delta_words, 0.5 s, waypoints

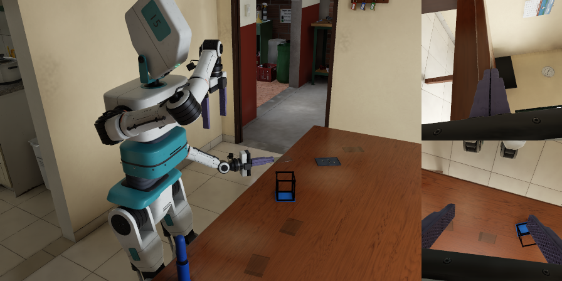R -10 525 1359, 0 100 0, 45 0 89, 128. L 265 940 1809, 98 0 22, 0 -100 0, 0. Base. Camera 1700, -2 41 91, 100 5 0

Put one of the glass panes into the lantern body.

R right 0 L left 3 up 28 near 3 tipaway 1 cw 1 tipleft 1 close 1
